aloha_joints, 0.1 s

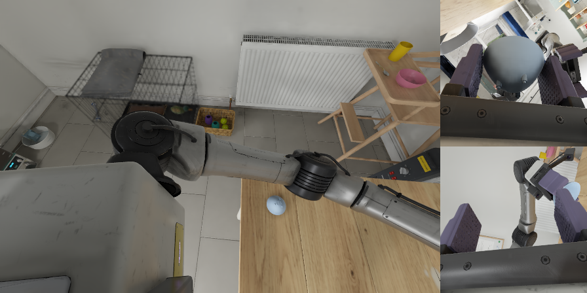R joints 13 79 -15 134 19 -4 131, 462 -272 331, 73 68 9, 30 -20 -93, 88. L joints 68 -2 -53 58 111 -90 52, 540 -138 220, -54 -71 -46, 21 -64 74, 66. Torso joints 494. Base. Camera 166 65 626, 4 49 -87, 100 -8 0
[1.185, -0.032, -0.925, 1.004, 1.939, -1.572, 0.906, 0.70, 0.235, 1.372, -0.256, 2.337, 0.337, -0.065, 2.286, 0.94, 0.494, 0.000, 0.000, 0.000]

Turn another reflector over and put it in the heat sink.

[1.177, -0.079, -0.891, 0.979, 1.974, -1.552, 0.919, 0.65, 0.102, 1.092, -0.214, 2.285, 0.099, 0.007, 2.114, 0.94, 0.493, 0.000, 0.000, 0.000]
